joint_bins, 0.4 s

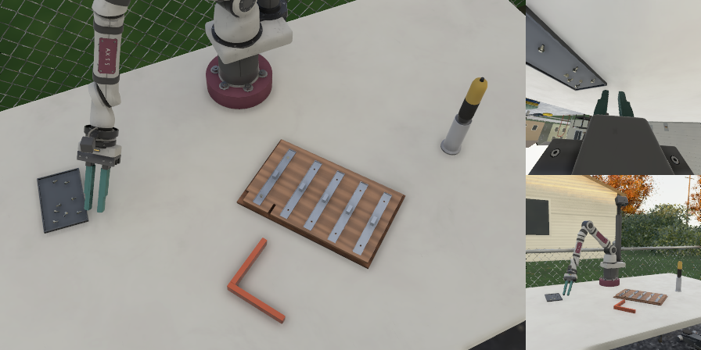R joints 73 46 116 119 33 11, 229 -438 40, 52 -42 -74, 60 80 -3, 17. Camera 942 -367 1071, -51 23 -83, 42 91 0

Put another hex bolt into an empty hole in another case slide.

127 142 112 217 124 105 55
